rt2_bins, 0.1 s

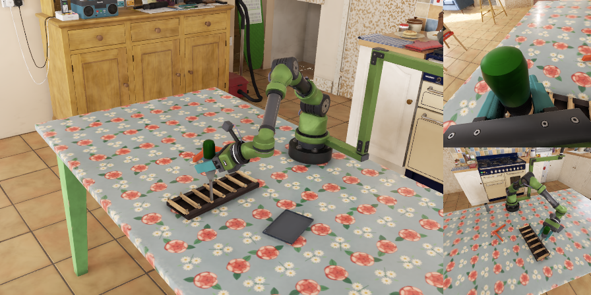R 550 72 148, 43 -77 -48, -86 -50 4, 42. Camera 1245 1129 814, -53 -73 -43, -82 58 2

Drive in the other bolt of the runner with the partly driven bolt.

0 127 128 128 128 127 128 167
